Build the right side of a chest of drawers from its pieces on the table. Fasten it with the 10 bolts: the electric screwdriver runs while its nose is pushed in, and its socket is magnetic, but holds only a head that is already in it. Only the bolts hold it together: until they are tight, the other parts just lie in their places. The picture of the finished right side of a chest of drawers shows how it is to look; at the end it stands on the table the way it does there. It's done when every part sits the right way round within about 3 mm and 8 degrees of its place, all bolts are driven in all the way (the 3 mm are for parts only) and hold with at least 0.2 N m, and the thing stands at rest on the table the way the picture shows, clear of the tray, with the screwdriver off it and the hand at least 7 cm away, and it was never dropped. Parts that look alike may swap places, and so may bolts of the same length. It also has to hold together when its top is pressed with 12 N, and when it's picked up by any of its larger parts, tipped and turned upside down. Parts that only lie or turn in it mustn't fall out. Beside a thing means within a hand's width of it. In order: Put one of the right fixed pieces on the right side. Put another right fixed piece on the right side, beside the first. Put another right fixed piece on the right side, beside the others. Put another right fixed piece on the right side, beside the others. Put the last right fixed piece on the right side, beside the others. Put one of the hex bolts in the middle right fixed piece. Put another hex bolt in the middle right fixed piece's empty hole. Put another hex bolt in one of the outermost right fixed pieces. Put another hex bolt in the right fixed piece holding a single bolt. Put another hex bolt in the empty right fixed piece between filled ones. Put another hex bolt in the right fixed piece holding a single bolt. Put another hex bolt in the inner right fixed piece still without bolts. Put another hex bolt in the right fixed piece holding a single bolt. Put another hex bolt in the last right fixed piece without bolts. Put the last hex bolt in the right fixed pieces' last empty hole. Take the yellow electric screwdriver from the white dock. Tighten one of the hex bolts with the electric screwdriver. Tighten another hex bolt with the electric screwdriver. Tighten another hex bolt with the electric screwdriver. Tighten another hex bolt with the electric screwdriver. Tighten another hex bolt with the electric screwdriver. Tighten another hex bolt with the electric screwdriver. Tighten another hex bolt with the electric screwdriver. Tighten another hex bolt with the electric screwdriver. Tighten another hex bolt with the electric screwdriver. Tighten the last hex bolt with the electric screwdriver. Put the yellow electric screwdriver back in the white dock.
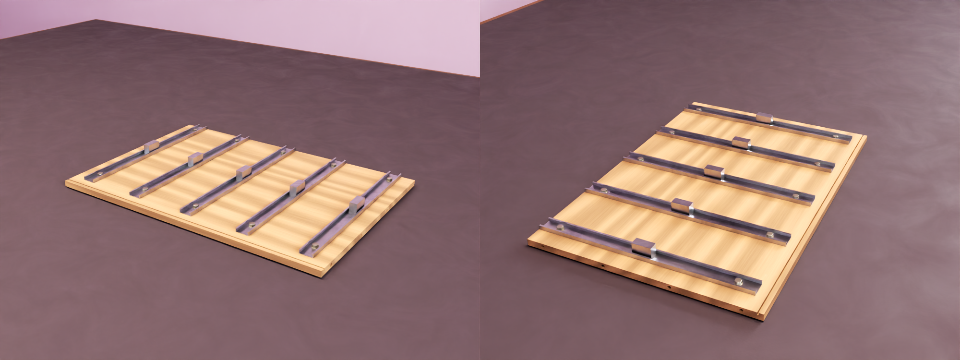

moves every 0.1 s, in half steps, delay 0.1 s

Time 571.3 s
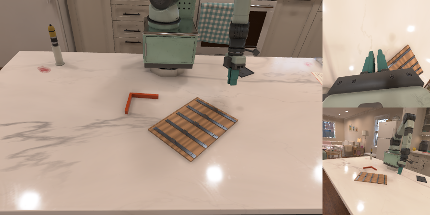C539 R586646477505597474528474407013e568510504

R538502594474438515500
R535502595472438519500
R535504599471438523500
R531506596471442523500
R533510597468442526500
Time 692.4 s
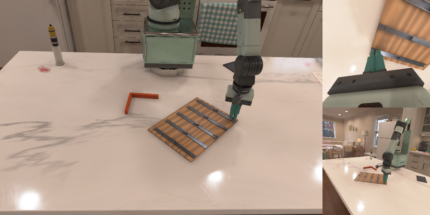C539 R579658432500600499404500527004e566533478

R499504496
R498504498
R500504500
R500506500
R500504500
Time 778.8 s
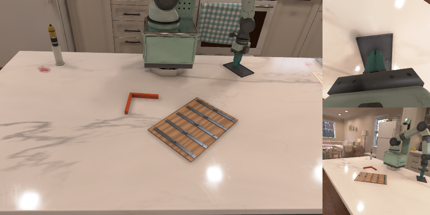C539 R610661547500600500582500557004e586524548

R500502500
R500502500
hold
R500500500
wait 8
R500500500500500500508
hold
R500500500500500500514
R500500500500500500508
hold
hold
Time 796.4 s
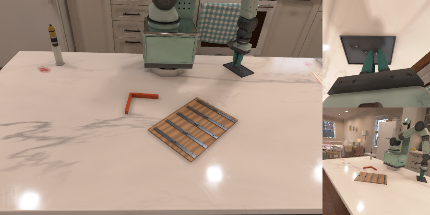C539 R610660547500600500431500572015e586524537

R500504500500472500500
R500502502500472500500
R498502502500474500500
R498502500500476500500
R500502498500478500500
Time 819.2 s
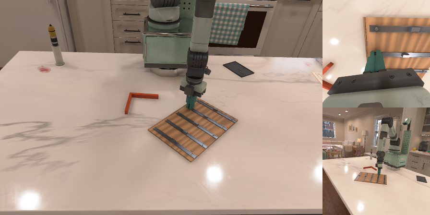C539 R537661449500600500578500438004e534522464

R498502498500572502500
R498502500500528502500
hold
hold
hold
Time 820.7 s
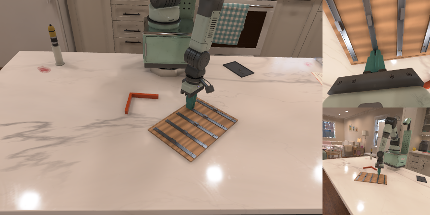C539 R537661449501600500425500433004e543523468

R498502498500530502500
hold
hold
hold
hold
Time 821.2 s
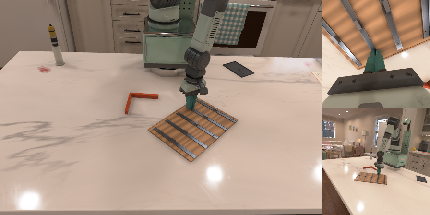C539 R537661449500600500412500452004e549524470

hold
hold
hold
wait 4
R498500500
R498498500
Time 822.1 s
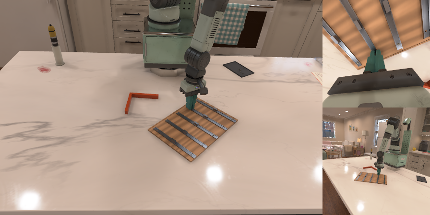C539 R537661449500600500412500452004e549524470

R498496500
hold
R502498500500500500500
hold
hold
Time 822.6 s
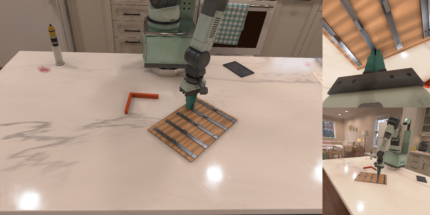C539 R537660449500600499412500452004e549524470

hold
R500498500
hold
hold
hold
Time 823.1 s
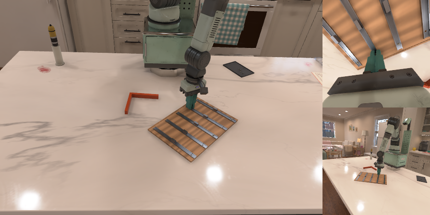C539 R537660449500600500412500452004e549524470

hold
hold
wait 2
R500500500500500500508
hold
R498502500
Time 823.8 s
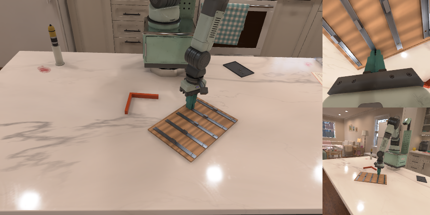C539 R537660449500600500412500452004e550524470

hold
R500500500500500500515
R500500500500500500507
R500500500500500500497
hold
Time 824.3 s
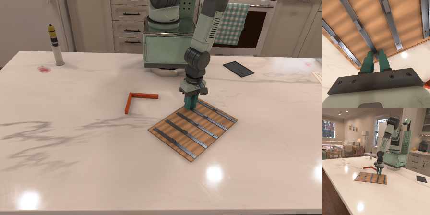C539 R537661449500600500412500452020e549524470

hold
R500500500500500500497
hold
hold
hold
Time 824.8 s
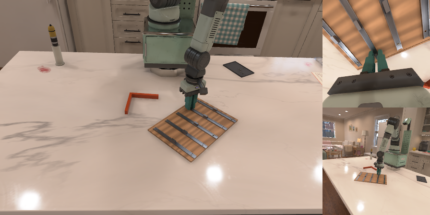C539 R536661449500600500412500452013e549524470

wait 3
R500500500500500500503
hold
hold
R500500500500500500497
hold
hold
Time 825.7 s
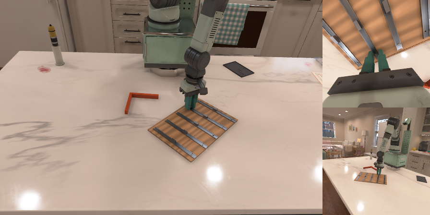C539 R536661449500600500412500452016e549524470

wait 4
R500500500500500500503
hold
hold
R500500500500500500497
hold
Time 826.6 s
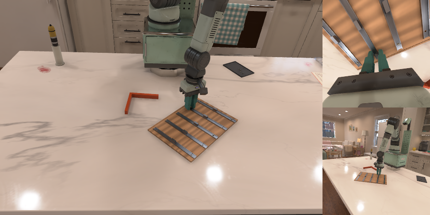C539 R536661449500600500412500452016e549524470

hold
hold
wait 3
R500500500500500500503
hold
R500500500500500500497
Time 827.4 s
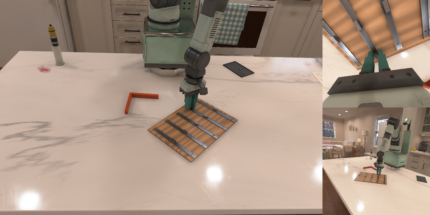C539 R536661449500600500412500452016e549524470

hold
hold
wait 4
R500500500500500500503
hold
hold
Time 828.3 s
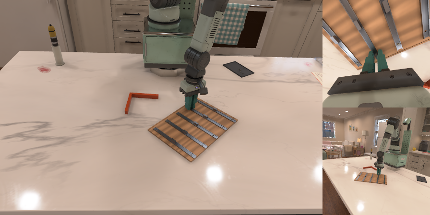C539 R536661449500600500412500452013e549524470

R500500500500500500497
hold
hold
R500500500500500500496
hold
hold
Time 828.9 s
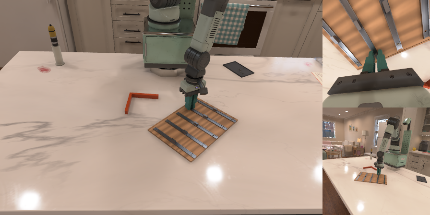C539 R536661449500600500412500452012e549524470

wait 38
R500496500
R500490500500498500500
R504482501502492500500
R510476502504484499500
R521472506509470496500
R530472512512456492500
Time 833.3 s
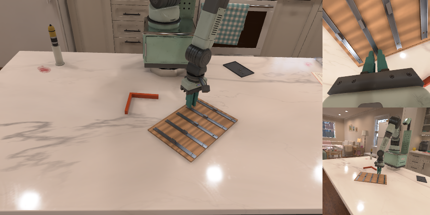C539 R537657449500600501416501446012e551522473

R540478514515444489500
R547482512515436485500
R551486512516430483500
R548490514514432482500
R545492518512434480500
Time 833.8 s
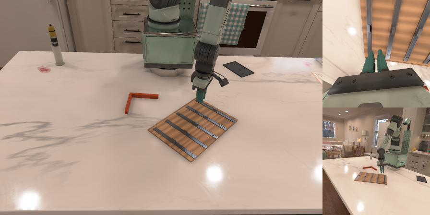C539 R549651452507598516456518412012e553519476

R547492520511434476500
R550492523510434473500
R552492523508434471500
R552496523508434469500
R552498525506438471500
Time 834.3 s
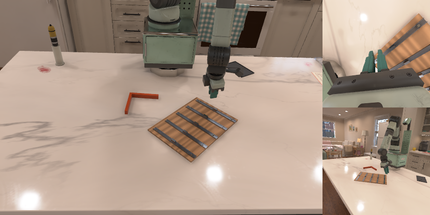C539 R562649458514594532522528407012e550520473

R553498529505438468500
R555498532503436464500
R553498531501438464500
R552498535502440462500
R549498539500440461500
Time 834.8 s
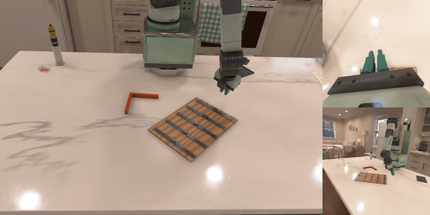C539 R577649465519588545577515439012e547524469

R547498538498442461500
R546498542498442459500
R549500549499442457500
R549500549495444456500
R547500549495444456500
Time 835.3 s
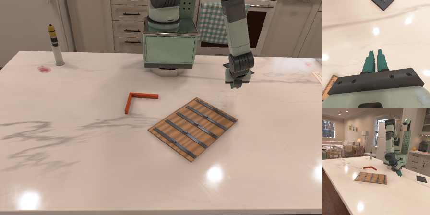C539 R590648477522580555597480490012e545529465

R545498550493444454500
R544496554494446452500
R544496556491448453500
R542498554491448453500
R540500555490448451500
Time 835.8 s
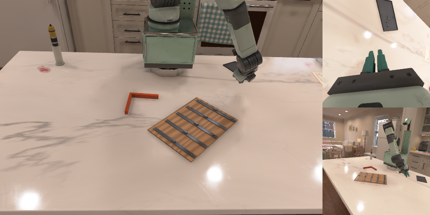C539 R603648491525574562572443539012e544536461

R535502556490450451500
R531502559490452451500
R530502563488450449500
R528502563486452450500
R527502565486450450500
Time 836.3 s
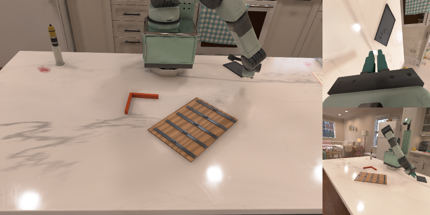C539 R612648507527569567514428568012e544545458

R523504566486452450500
R521506568484452448500
R517506567484454448500
R513508566484454450500
R511512566482452447500
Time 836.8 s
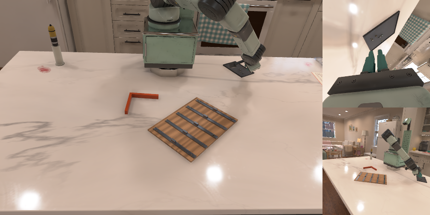C539 R619649525528566570450448570012e548555457

R510516561482454449500
R509518557483458454500
R506518552486464458500
R502516539490474469500
R500512529492482480500
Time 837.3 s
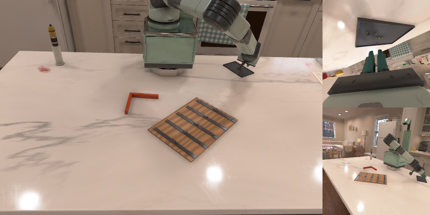C539 R621653541529564571411490545012e554565459

R501506513496492491500
hold
hold
hold
hold
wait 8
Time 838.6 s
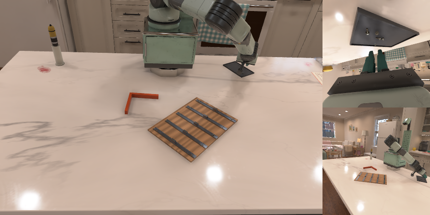C539 R622655545529564571407500538012e556567461

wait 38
R500502502
R500504502
R501510504500498500500
R501514504
R501514504500498500500
R502514502
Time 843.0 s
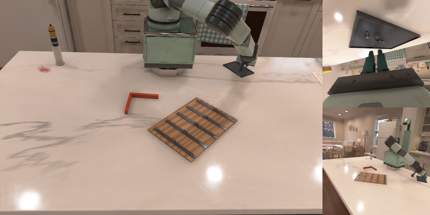C539 R622657545528564571407500537012e557569461

R502512502
R502510502
hold
R500502502
hold
